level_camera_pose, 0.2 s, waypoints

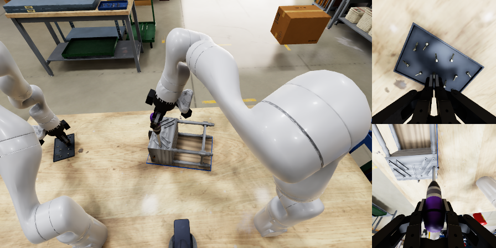R -108 509 437, -37 93 7, -19 0 -98, 33. L -604 793 530, 0 100 0, -78 0 63, 2. Camera 821, 0 77 63, 100 0 0
R473627359463593507481500402033 L349698383500600500422500563002

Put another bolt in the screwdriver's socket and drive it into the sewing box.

R473628359464593507481500402022 L349698383500600500422500563000
